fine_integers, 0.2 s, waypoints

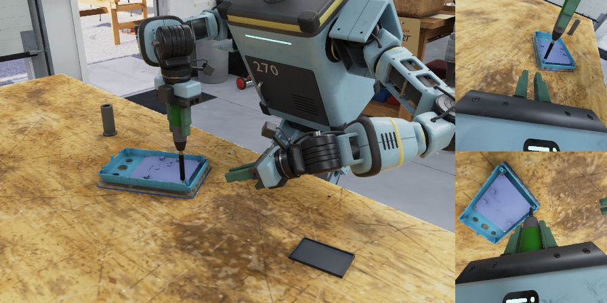R 543 47 181, 1 1 -100, -5 100 1, 34. L 544 228 124, 31 -85 -42, -94 -34 0, 13. Base. Camera 1156 832 597, -63 -64 -44, -71 71 -1
54300,4678,18054,-860,31323,144,3364,54416,22845,12439,18218,-12808,11657,1337,0,0,0

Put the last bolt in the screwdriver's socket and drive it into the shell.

54322,4689,17721,-856,31327,33,2352,54429,22828,12437,18223,-12808,11660,1337,0,3,0
